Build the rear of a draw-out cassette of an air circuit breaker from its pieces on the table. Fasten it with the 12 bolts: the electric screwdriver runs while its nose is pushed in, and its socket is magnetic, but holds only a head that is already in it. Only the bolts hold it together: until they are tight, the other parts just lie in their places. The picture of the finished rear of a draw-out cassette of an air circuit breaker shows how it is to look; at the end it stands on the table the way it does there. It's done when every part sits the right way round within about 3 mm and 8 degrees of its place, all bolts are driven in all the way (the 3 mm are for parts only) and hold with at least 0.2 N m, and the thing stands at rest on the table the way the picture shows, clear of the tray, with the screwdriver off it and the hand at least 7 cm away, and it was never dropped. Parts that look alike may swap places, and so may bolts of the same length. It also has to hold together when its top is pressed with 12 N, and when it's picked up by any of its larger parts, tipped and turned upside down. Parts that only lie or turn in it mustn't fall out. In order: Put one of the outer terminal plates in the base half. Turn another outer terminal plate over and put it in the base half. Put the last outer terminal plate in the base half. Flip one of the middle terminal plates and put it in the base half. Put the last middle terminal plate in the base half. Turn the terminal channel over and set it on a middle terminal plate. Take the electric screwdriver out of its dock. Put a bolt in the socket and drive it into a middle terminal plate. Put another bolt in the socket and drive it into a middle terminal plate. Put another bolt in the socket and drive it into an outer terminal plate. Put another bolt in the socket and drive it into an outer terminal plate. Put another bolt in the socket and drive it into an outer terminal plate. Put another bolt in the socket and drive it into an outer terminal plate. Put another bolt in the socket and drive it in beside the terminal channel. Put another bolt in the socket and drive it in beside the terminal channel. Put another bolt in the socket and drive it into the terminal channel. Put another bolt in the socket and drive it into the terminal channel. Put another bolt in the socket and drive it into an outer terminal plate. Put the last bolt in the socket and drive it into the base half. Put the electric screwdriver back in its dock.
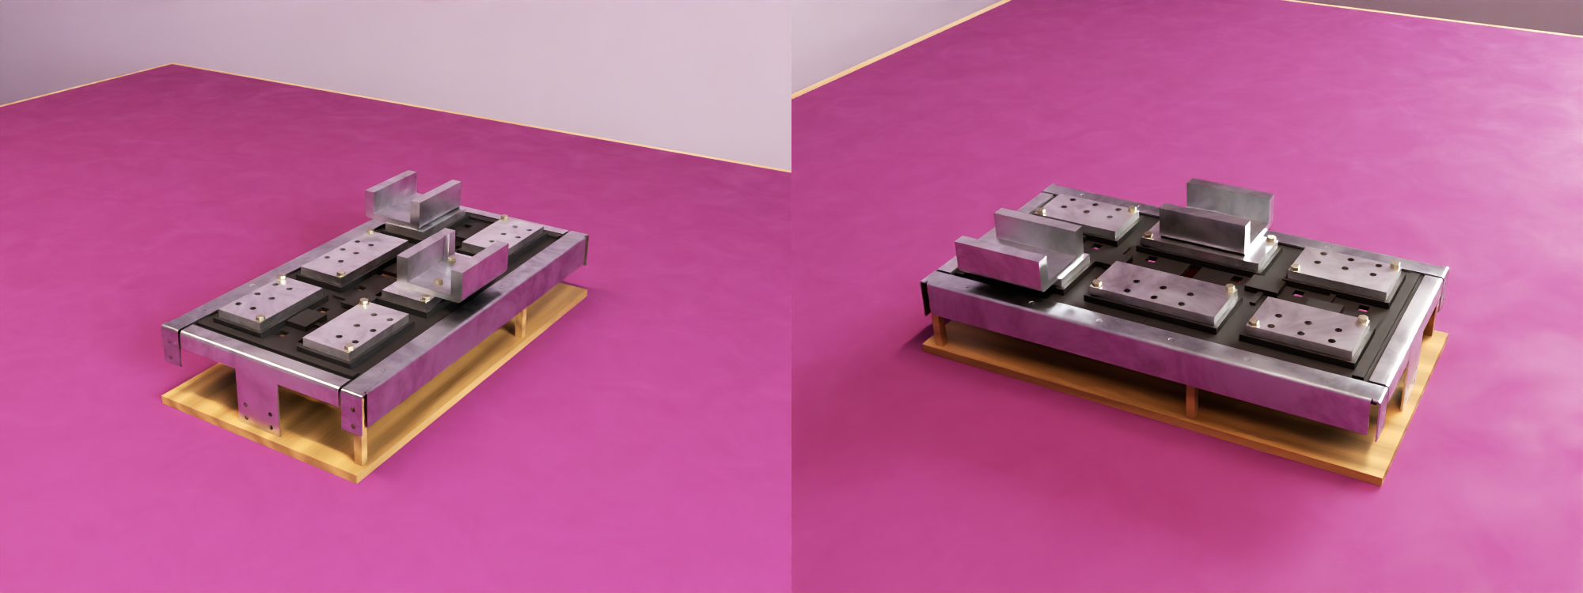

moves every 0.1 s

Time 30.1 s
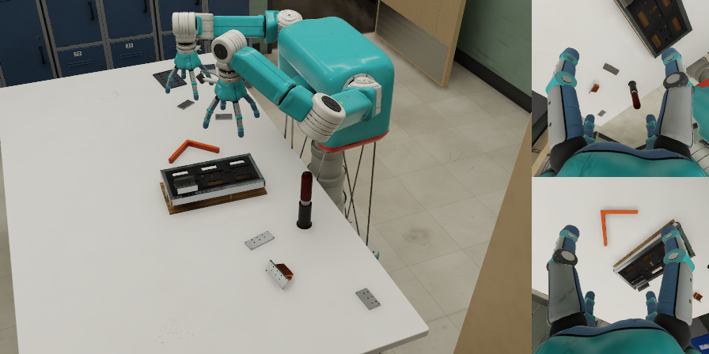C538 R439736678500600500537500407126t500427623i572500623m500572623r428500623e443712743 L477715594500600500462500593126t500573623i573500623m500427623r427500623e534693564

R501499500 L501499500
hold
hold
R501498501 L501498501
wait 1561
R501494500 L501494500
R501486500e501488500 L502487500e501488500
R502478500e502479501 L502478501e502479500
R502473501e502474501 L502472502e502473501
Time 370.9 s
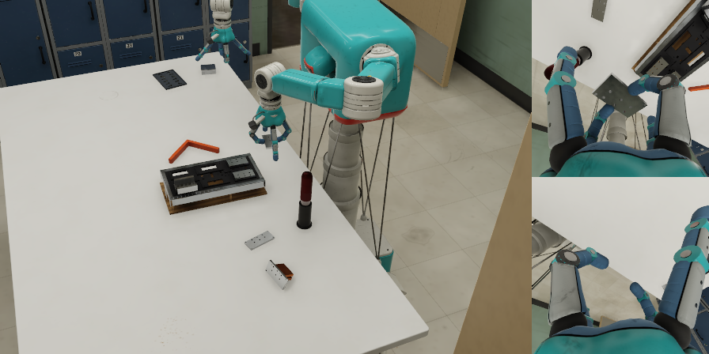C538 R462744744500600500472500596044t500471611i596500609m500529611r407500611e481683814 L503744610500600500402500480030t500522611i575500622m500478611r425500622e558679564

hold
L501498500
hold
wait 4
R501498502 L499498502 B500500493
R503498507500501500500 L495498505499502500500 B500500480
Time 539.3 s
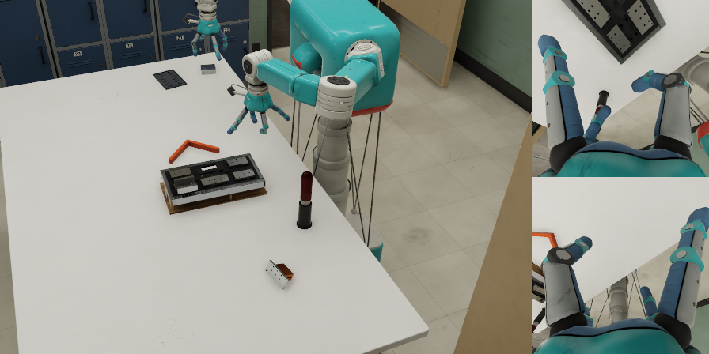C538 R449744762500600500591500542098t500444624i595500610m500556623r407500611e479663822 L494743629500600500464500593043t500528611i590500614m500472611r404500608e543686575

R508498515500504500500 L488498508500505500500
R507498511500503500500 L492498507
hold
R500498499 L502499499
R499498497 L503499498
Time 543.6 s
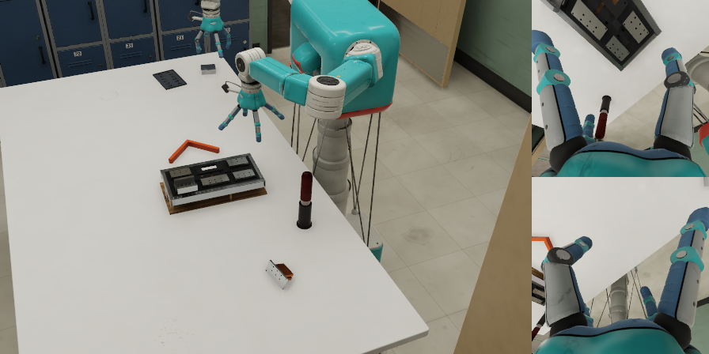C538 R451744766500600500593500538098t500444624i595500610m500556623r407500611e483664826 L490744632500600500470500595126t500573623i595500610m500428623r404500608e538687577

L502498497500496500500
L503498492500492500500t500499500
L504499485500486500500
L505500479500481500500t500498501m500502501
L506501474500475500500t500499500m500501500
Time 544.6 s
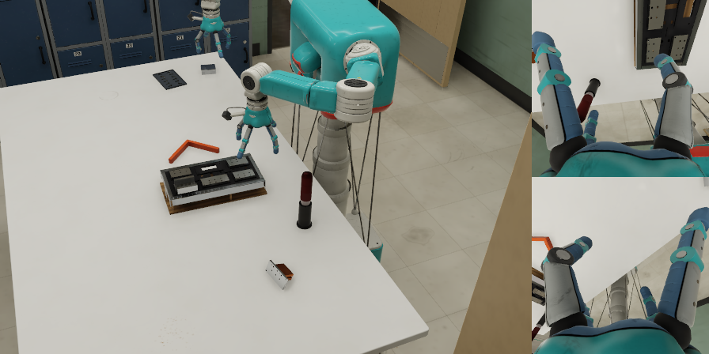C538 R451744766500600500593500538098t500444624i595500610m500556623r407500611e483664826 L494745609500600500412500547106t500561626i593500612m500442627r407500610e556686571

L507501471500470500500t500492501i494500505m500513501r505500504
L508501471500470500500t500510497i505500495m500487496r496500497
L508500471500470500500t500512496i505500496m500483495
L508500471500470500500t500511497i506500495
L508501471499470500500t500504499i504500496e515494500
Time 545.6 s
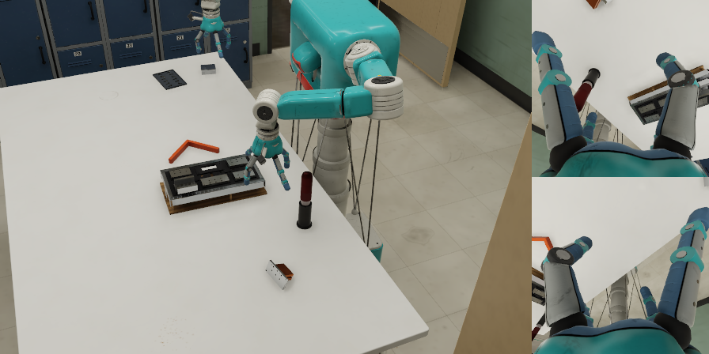C538 R451744766500600500593500538098t500444624i595500610m500556623r407500611e482664826 L502748576500600500421500439118t500566623i593500611m500434623r404500609e573683569

L507506470500470500500t500499500i502500498
L507511471499471500500
L508518471499471500500
L508523471500470500500i502500498
L508526471500470500500
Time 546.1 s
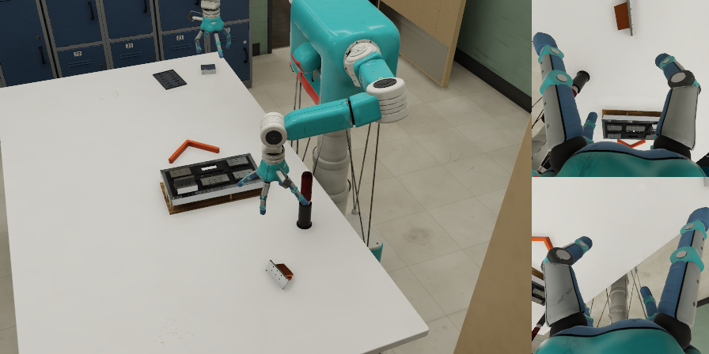C538 R451744766500600500593500538098t500444624i595500610m500556623r407500611e482664826 L505756560500600500467500406116t500565623i592500612m500435623r404500609e575685569

L508527471499470500500i502500498
L507528470499471500500i502500498
L507529470500471500500i502500498
L508528471500470500500e491511499
L509526472499471500500
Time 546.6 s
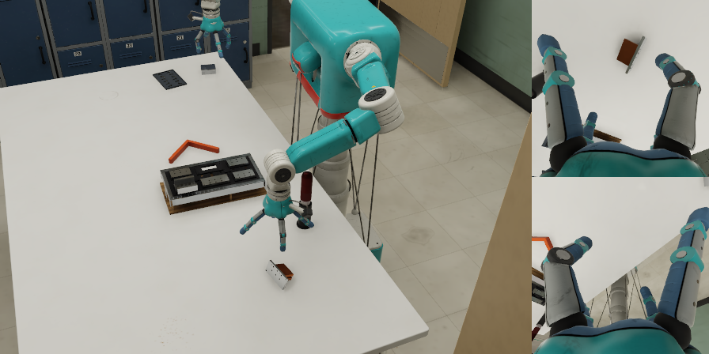C538 R451744766500600500593500538098t500444624i595500610m500556623r407500611e483664826 L509773543500600500523500403116t500565623i590500614m500435623r404500609e571691568

L507522475499475501500i504500497
L506519479500479500500
L504513486500485500500
L503507492499491500500i503500497
Li503500497
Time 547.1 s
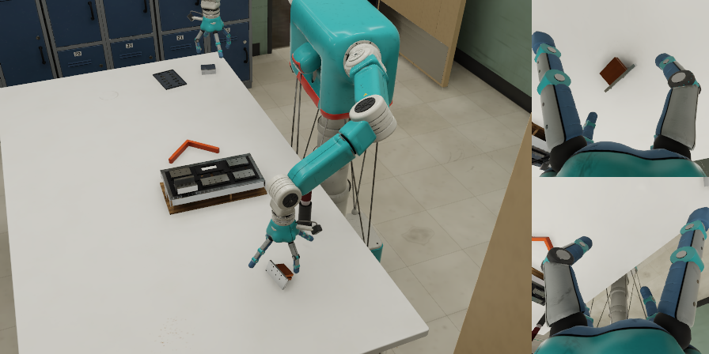C538 R451744766500600500593500538098t500444624i595500610m500556623r407500611e483664826 L512783534500600500555500416116t500565623i594500611m500435623r404500609e567697568

L501499499i503500497
L501498500500500500500
hold
hold
hold
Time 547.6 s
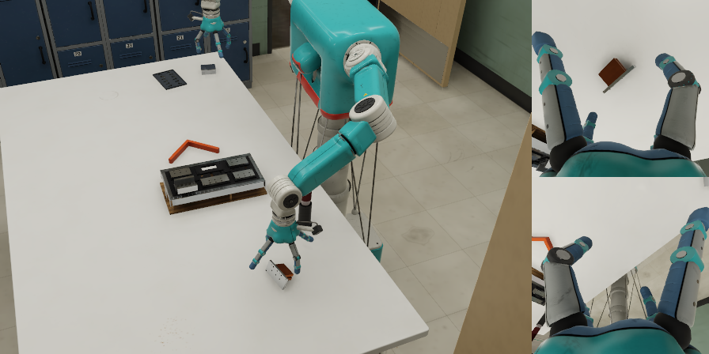C538 R451744766500600500593500538098t500444624i595500610m500556623r407500611e483664826 L512783533500600500556500417116t500565623i593500611m500435623r404500609e567697568

hold
hold
hold
hold
hold
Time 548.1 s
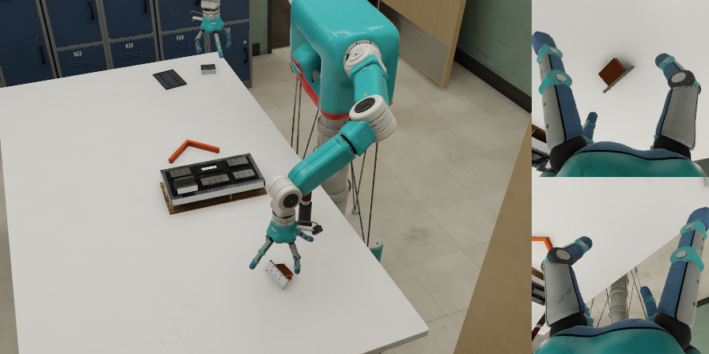C538 R451744766500600500593500538098t500444624i595500610m500556623r407500611e483664826 L512783533500600500556500417116t500565623i593500611m500435623r404500609e567697568

L500499500
hold
hold
hold
hold
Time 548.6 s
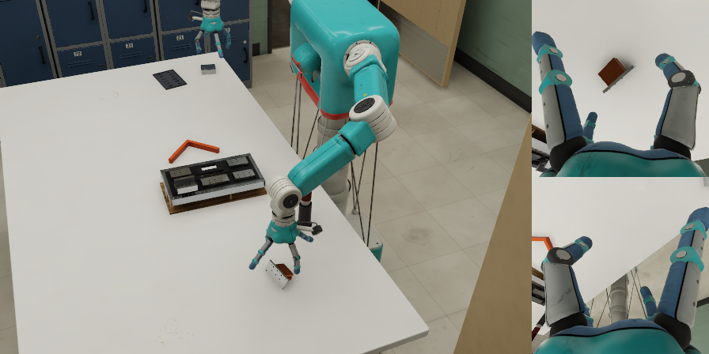C538 R451744766500600500593500538098t500444624i595500610m500556623r407500611e483664826 L512783533500600500556500417116t500565623i593500611m500435623r404500609e567697568

hold
hold
hold
hold
hold
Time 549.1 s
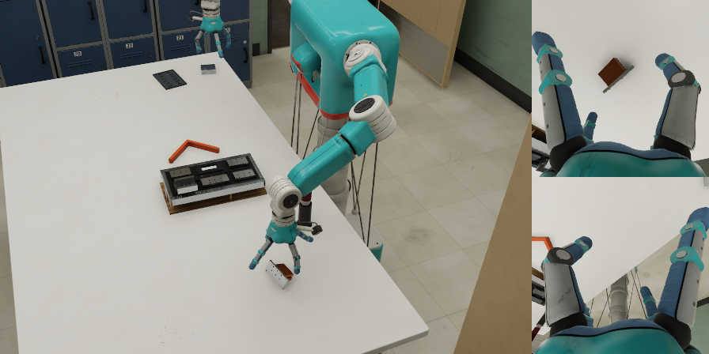C538 R451744766500600500593500538098t500444624i595500610m500556623r407500611e483664826 L512783533500600500556500417116t500565623i593500611m500435623r404500609e567697568

hold
hold
hold
hold
hold
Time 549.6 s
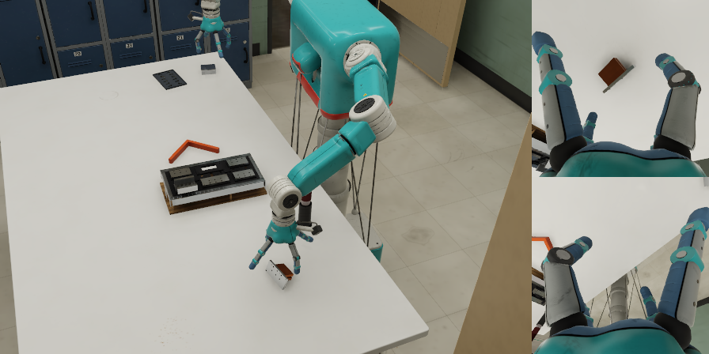C538 R451744766500600500593500538098t500444624i595500610m500556623r407500611e483664826 L512783533500600500556500417116t500565623i593500611m500435623r404500609e567697568

hold
hold
hold
hold
hold
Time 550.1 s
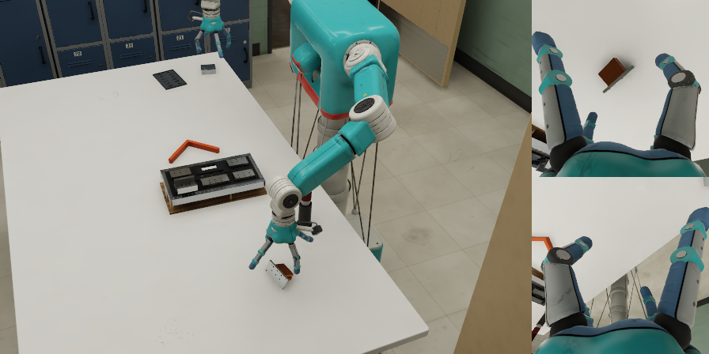C538 R451744766500600500593500538098t500444624i595500610m500556623r407500611e483664826 L512783533500600500556500417116t500565623i593500611m500435623r404500609e567697568

hold
hold
hold
hold
hold
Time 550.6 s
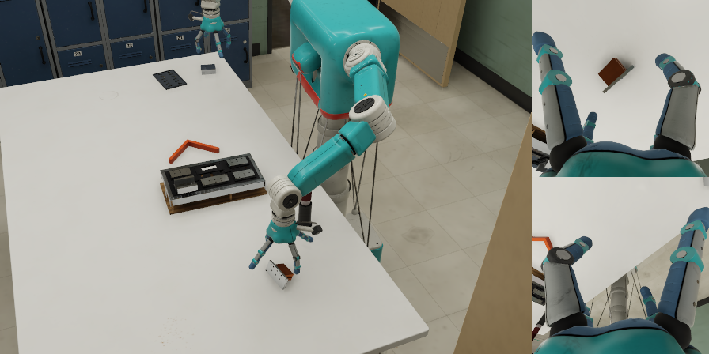C538 R451744766500600500593500538098t500444624i595500610m500556623r407500611e483664826 L512783533500600500556500417116t500565623i593500611m500435623r404500609e567697568

hold
hold
hold
hold
hold
